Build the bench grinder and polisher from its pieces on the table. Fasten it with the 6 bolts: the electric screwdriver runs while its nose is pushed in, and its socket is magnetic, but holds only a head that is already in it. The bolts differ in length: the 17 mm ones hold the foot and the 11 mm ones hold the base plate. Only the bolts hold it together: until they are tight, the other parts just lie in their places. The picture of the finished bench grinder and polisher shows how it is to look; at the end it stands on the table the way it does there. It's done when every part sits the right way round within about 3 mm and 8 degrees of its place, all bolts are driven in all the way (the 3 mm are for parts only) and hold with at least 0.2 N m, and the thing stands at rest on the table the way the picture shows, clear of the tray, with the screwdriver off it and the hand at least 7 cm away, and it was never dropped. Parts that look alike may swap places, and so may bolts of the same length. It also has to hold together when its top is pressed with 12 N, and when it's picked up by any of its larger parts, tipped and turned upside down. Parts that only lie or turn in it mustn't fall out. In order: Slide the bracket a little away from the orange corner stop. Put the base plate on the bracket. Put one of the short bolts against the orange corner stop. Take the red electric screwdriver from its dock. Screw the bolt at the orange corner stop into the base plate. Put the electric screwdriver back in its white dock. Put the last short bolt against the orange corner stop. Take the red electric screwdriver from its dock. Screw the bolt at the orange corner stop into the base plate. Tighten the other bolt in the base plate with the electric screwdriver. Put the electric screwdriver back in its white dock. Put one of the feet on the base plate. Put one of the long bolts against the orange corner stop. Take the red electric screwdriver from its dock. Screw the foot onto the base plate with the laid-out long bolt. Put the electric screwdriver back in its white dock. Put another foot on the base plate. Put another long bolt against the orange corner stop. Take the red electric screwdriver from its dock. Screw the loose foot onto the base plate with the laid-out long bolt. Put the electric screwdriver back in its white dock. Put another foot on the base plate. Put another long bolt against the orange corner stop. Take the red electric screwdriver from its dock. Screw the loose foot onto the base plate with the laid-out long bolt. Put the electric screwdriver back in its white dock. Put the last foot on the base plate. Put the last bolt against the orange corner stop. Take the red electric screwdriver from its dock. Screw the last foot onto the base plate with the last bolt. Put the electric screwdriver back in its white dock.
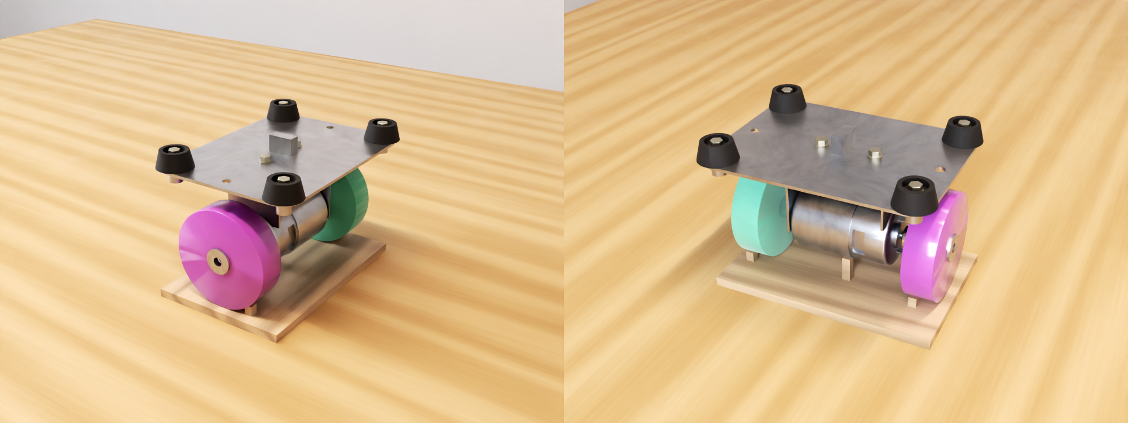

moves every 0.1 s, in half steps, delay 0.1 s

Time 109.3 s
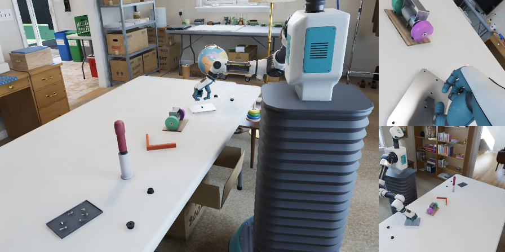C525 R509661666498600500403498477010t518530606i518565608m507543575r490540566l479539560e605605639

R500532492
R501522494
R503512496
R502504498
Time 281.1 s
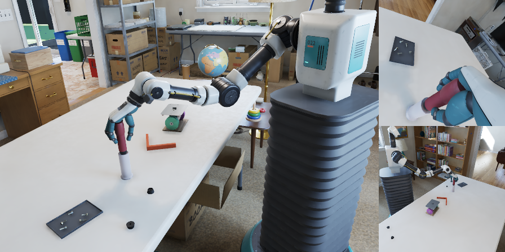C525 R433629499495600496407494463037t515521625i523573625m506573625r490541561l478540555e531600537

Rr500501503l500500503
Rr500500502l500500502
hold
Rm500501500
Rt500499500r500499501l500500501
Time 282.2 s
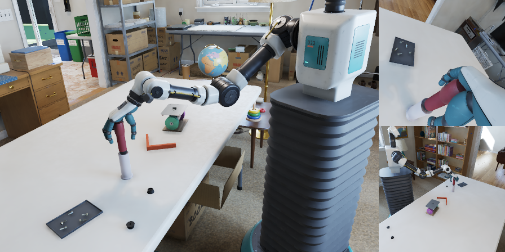C525 R433626498495600496407494463064t515507625i523586625m507586625r490540566l478539560e530599537

R502418498
R504410499
R504410499
R502422500
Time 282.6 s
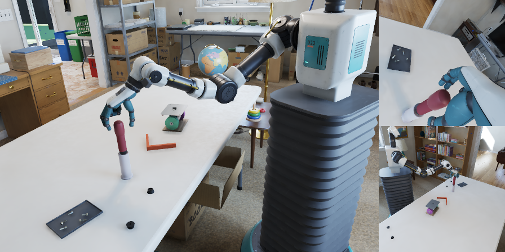C525 R433610498495600496407493463064t515507625i523586625m507586625r490540566l478539560e527593535

R502442500
R502466500
hold
hold
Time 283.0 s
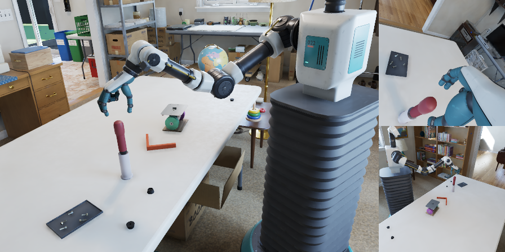C525 R433600498495600496407494463064t515507625i523586625m507586625r490540566l478539560e525589534

R504496499
R504496499
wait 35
Rt500499500i499503501m500497499
Rt500494500i497508501m499481492
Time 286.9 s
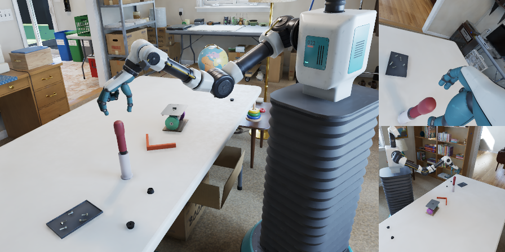C525 R433600498495600496407494463064t515507625i523587626m507585625r490540566l478539560e525589534

Rt500487500i494512500m498464475
Rt500484499i494513499m500465460
Rt500487498i495511497m503480461
Rm501494477
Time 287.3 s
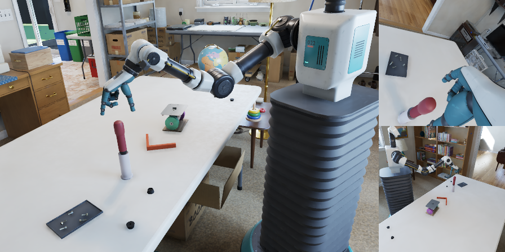C525 R433600498495600496407494463069t515490624i516603625m506545584r490540566l478539560e525589534

Ri499503499
Rm500500497
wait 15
R504494501t501507502i500488502
R504490501t501512502i500482499
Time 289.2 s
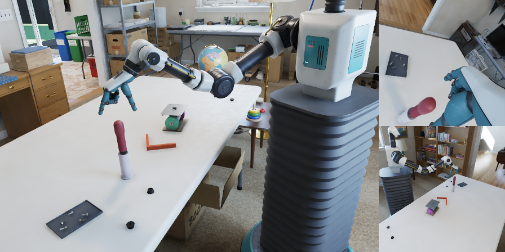C525 R433600498495600496407494463072t515488623i515605624m506544574r490540566l478539560e525589534

R504482501t500513501i500485496
R502472498t500510498i500487485
R502464498t500509493i501489485
R504460499t500511486i501490489
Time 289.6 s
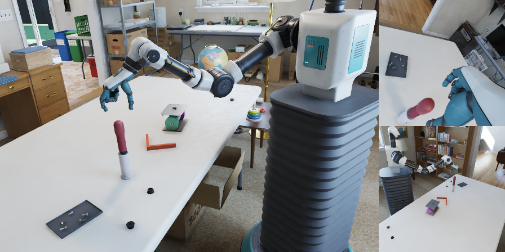C525 R433596498495600496407494463044t515504624i515581614m506544574r490540566l478539560e524587533

R504460501t500511484i501490496
R504466501t500511489i501490500
R504474501t501511495i501488500
R504484499t502510499i501495500
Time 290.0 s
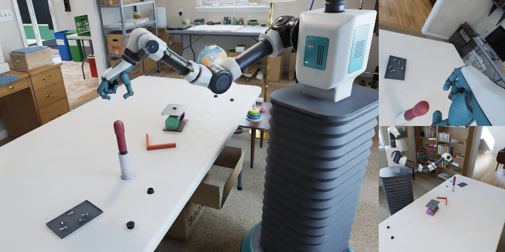C525 R433590498495600496407494463023t516518607i517568608m506544574r490540566l478539560e522584532

Rt502510500i501494500
Rt501507500
Rt500506500i500499500
Rt499498498i500496498m500500499r500500499l500500499
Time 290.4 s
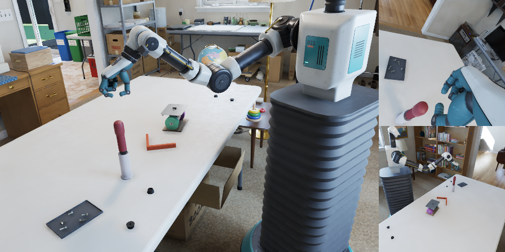C525 R433589498495600496407494463008t518530607i518561608m506544574r490540566l478539560e522583532

Rt500501498i501494497m500500497r500500497l500500497
Rt500503497i501492496m500500497l501500497 B501501500
Rt501505498m500500497r500500497l501501497 B504502500
Rt500497502i499505503m500499500r500500499l501500500 B508505500
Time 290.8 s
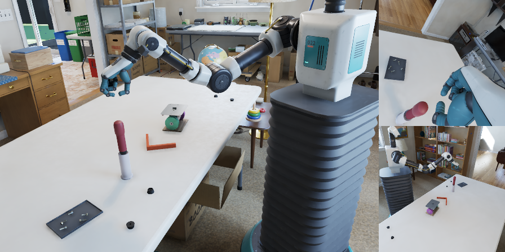C525 R433589498495600496407494463002t517533604i519555605m506544571r490540563l479539557e522583531

Rt500500502m500500502r500500502l500500502 B513507500
Rr500500502 B517510500
Rm500500502r500500502l500500502 B520512500
Rm500500502r500500502 B523514500
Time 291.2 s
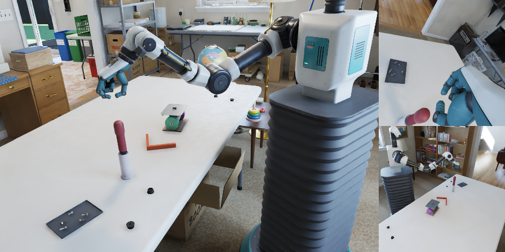C525 R431589492495600496407494463004t518533606i518561608m506544572r490540564l479540558e519583523

B527516500
B531518500
B533519500
B536521500
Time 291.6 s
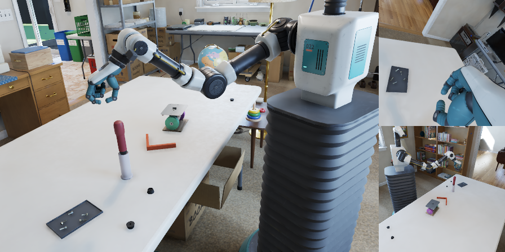C525 R425589479495600496407494463004t518533606i518561608m506543574r490540566l479539559e513583510

B539522500
B541524500
B543525500
B545526500
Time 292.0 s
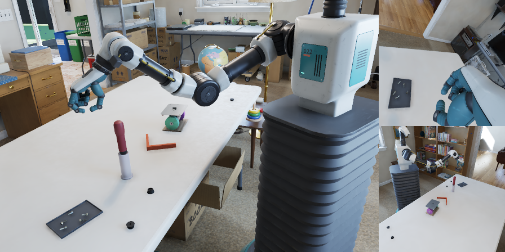C525 R417589460495600496407494463004t518533606i518561608m506543574r490540566l479539559e505583491

B546527500
B547528500
B549528500
B549528500
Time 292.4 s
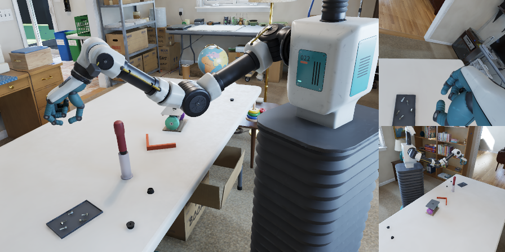C525 R408589439495600496407494463004t518533606i518561608m506543574r490540566l479539559e496583469

B550529500
B549529500
B548528500
R505494503 B548528500
